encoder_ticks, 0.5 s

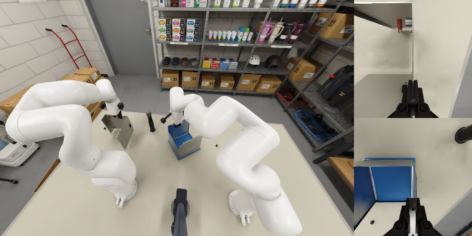R joints 95 33 -60 99 31 66 -98, 449 73 939, 1 1 -100, 83 55 1, 7. L joints -7 -1 -15 126 0 55 69, 477 497 943, 0 0 -100, 100 1 0, 0. Camera -81 9 1568, 68 8 -73, 11 -99 0
3132,2421,1360,3178,2402,2794,935,7,1968,2037,1880,3479,2046,2674,2834,0

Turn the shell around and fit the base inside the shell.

3125,2425,1364,3169,2402,2808,934,0,1968,2023,1882,3447,2040,2723,2839,0
